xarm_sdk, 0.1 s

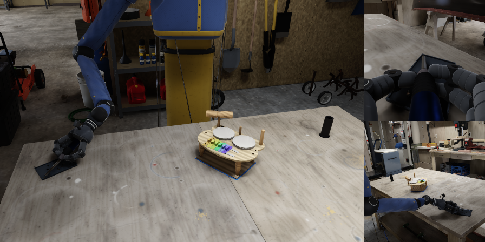R 762 -529 34, 84 -43 -35, -45 -89 1, 13, tips 0 -21 158, 15 15 159, -15 15 159. Base. Camera 1749 16 793, -87 -3 -50, -4 100 0
arm.set_servo_cartesian([762.3, -528.6, 34.0, 178.8, -69.7, -25.8])
arm.set_gripper_position(74)
arm.move_thumb(0.0, -20.8, 158.0)
arm.move_index(15.2, 15.0, 158.7)
arm.move_middle(-15.2, 14.8, 159.2)
base.move(0.0, 0.0, 0.0)

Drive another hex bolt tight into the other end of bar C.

arm.set_servo_cartesian([762.5, -528.8, 34.5, 178.8, -69.2, -25.7])
arm.set_gripper_position(2)
arm.move_thumb(0.0, -4.9, 149.7)
arm.move_index(15.2, 2.0, 152.7)
arm.move_middle(-15.2, 0.8, 151.1)
base.move(0.1, 0.0, 0.0)
